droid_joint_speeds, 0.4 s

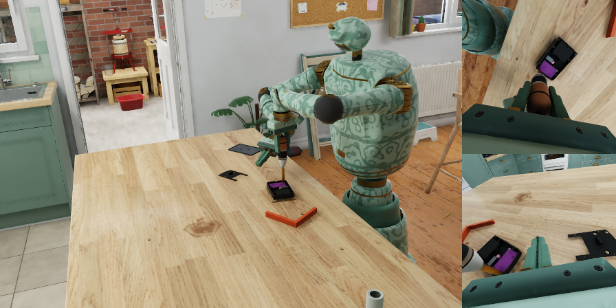R joints 74 42 -101 125 12 -67 -77, 502 -61 845, 76 43 -48, 49 -87 1, 2. L joints 105 18 -94 106 125 -103 45, 433 22 927, 0 -1 -100, 97 25 0, 35. Torso joints 257. Base. Camera 1096 1550 1566, -26 -89 -37, -95 31 -6

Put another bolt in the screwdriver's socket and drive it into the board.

[0.00, 0.00, 0.00, 0.00, 0.00, 0.00, 0.00, 1.00, -0.03, 0.03, 0.07, -0.21, 0.21, -0.05, -0.22, 1.00, 0.000, 0.000, 0.000, 0.000]
